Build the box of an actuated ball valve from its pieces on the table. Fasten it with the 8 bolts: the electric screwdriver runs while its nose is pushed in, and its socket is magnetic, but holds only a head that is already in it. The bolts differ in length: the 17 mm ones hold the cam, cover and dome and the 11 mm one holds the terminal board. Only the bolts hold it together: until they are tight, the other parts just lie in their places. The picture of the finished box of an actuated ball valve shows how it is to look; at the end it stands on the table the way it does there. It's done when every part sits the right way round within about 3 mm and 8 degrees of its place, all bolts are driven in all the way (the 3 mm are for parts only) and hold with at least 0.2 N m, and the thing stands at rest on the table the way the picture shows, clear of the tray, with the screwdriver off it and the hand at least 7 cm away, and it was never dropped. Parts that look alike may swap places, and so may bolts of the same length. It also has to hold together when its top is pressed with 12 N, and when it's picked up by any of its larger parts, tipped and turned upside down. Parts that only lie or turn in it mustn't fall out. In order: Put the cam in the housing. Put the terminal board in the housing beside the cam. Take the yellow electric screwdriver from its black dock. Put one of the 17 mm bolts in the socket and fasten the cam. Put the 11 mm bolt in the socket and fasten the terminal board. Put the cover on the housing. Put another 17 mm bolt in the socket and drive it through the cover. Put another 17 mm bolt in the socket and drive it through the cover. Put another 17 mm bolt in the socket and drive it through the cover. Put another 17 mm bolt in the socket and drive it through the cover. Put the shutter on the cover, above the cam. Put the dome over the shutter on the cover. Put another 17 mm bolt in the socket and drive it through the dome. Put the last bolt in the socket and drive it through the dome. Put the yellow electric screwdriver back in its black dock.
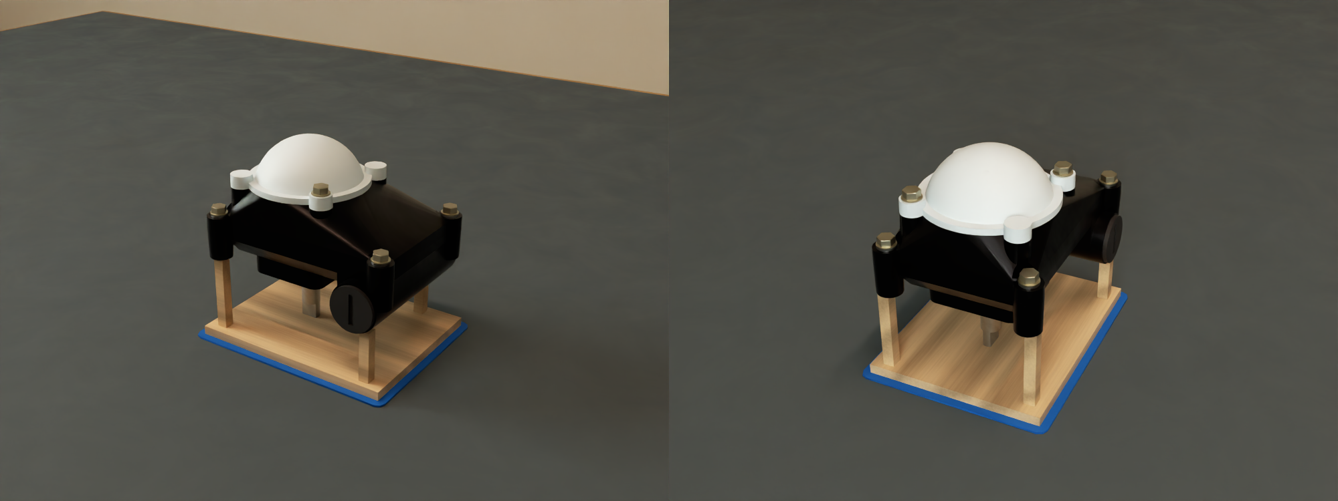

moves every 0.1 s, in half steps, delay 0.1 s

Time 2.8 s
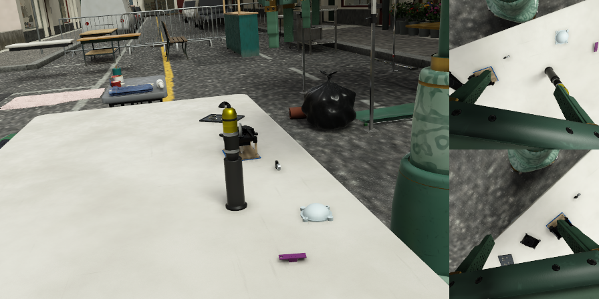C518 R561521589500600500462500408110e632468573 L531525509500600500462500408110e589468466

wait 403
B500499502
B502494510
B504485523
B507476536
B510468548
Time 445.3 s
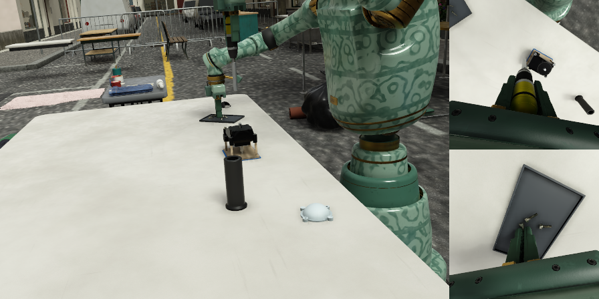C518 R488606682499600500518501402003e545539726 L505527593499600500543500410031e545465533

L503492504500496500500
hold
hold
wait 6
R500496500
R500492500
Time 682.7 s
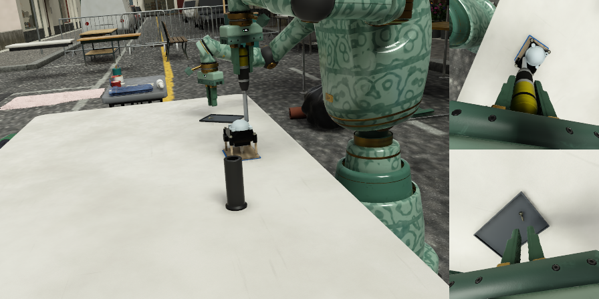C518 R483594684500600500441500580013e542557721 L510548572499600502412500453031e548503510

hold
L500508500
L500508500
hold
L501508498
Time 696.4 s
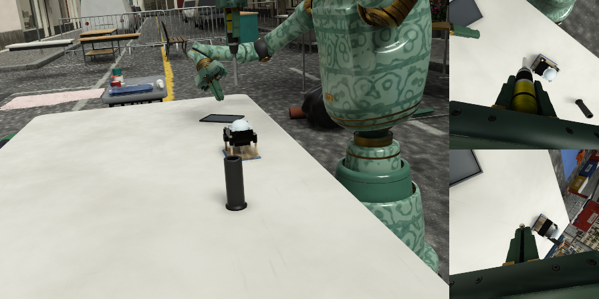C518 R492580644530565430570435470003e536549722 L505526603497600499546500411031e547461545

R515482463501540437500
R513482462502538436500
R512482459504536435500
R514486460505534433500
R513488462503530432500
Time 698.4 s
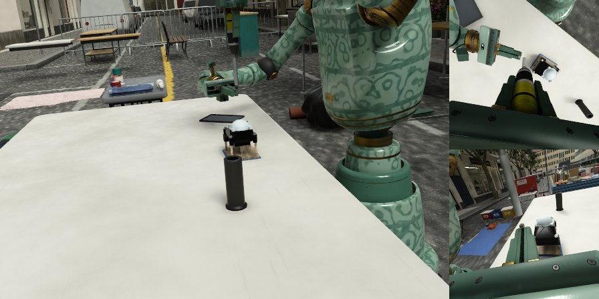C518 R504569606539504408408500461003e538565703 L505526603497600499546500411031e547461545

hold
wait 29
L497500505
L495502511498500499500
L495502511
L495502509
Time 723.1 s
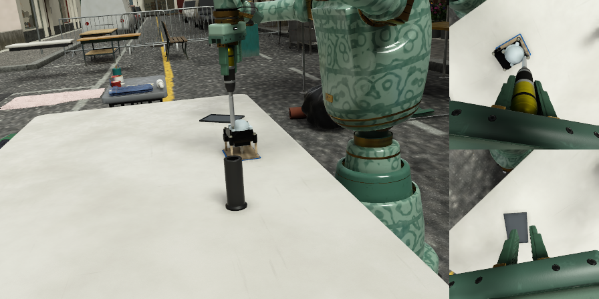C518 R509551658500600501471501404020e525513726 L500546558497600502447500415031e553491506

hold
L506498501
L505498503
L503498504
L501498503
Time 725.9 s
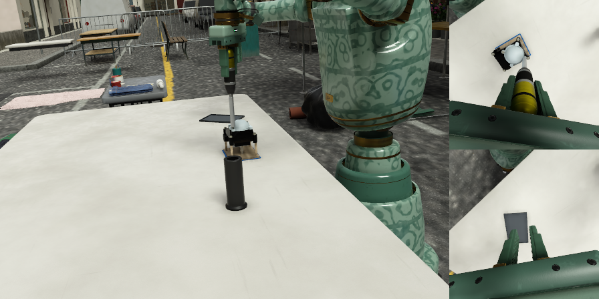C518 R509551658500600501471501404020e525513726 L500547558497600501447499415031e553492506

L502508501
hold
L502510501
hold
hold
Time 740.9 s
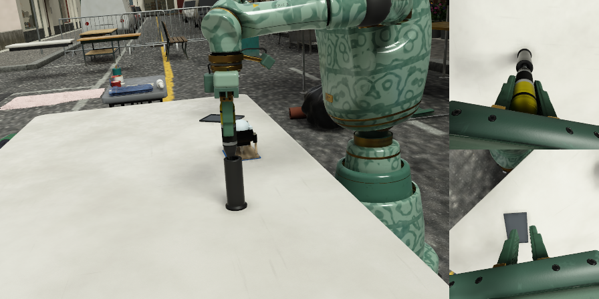C518 R509551658500600501471501404020e525513726 L498565480496600500497500400031e572506490

hold
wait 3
L503498499
L503502499
L504506500
L504506500
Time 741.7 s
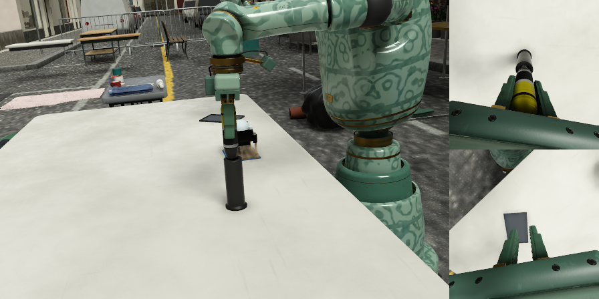C518 R509551658500600501471501404020e525513726 L498567480496600500497499400031e572507490

L502504501
L501504503
hold
L502502501e497494501
L502502501
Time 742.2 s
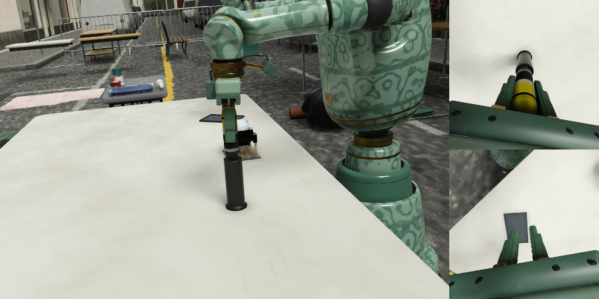C518 R509551658500600501471501404020e525513726 L499569480496600500497499400031e572508490

hold
L502500501
L500502500
L501502503
L501504503
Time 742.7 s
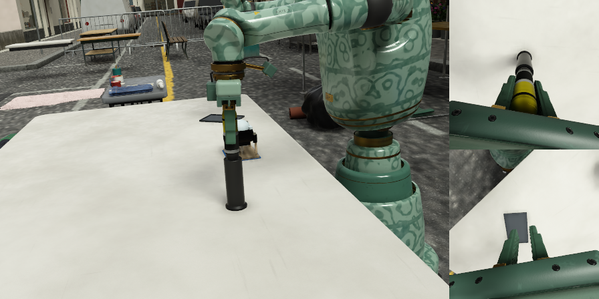C518 R509551658500600501471501404020e525513726 L499569480496600499497499400031e572507490

L500498500
L502498501
hold
hold
hold
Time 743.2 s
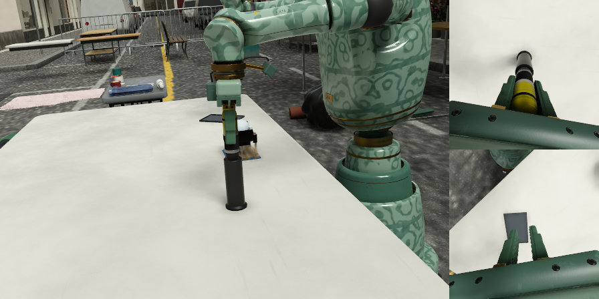C518 R509551658500600501471501404020e525513726 L499569480496600499497499400031e572507490

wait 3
L501498503500500500527
L501500503
L502500501501500498500
hold
hold
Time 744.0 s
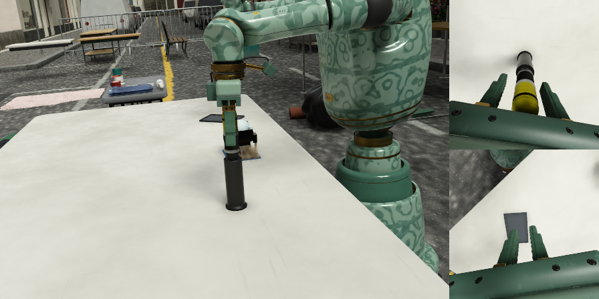C518 R509551658500600501471501404020e525513726 L499569481497600499497499400058e572507490

L502496501
L502490501
L502484501
L502480501
L502476501
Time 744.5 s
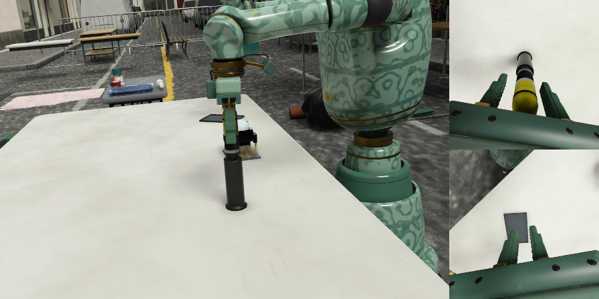C518 R509551658500600501471501404020e525513726 L499568481497600500497500400058e572507490

L502470501
L500460500
L500446500
L500436500
L499430502
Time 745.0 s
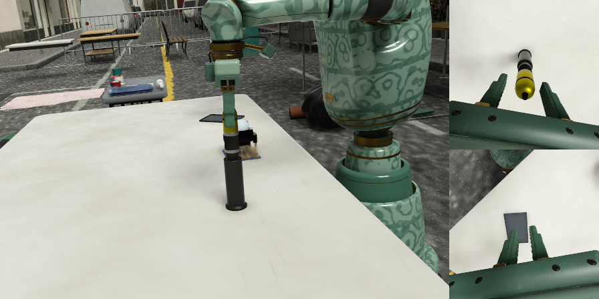C518 R509551658500600501471501404020e525513726 L499558481497600500497500400058e573503490

L499434502
L500446500
L501460498
L503474499
L503486499
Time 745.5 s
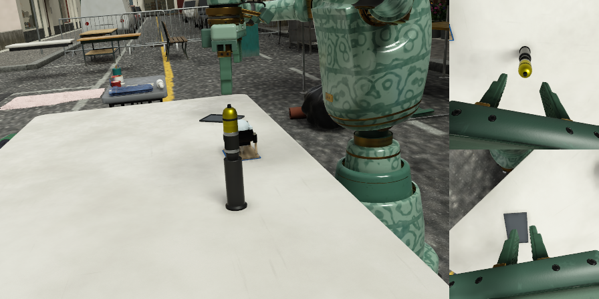C518 R509551658500600501471501404020e525513726 L499542481497600500497500400058e572497491

L502494501
hold
hold
hold
hold
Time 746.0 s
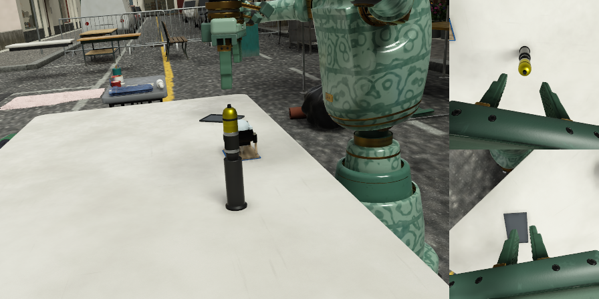C518 R509551658500600501471501404020e525513726 L499540481497600500497500400058e572496492

hold
hold
hold
hold
hold
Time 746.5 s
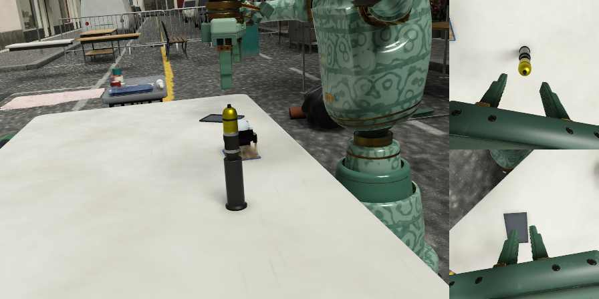C518 R509551658500600501471501404020e525513726 L499540481497600500497500400058e572496492

done
